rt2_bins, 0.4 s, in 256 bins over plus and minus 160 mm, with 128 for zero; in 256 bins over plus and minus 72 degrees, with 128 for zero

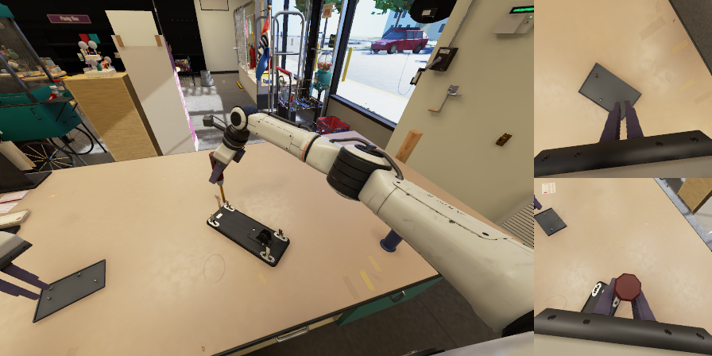R 674 34 172, 25 44 -87, 87 -49 0, 30. L 460 508 60, 0 -2 -100, -89 46 -1, 11. Base. Head -14 40. Camera 153 -21 572, 75 -19 -64, -25 -97 0

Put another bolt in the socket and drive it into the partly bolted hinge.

0 128 128 125 128 128 128 255 127 132 114 129 127 127 233 128 128 128 128 128
